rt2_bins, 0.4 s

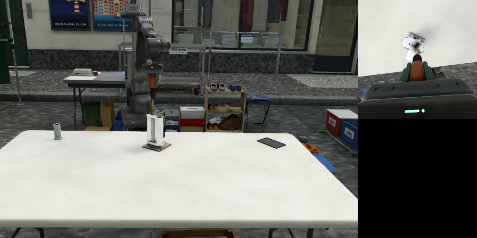R 508 5 1128, -1 1 -100, -29 -96 0, 29. Base. Camera 2295 -313 1518, -92 25 -31, 25 97 2

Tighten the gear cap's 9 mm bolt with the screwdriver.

0 129 128 125 127 129 128 255 128 128 128
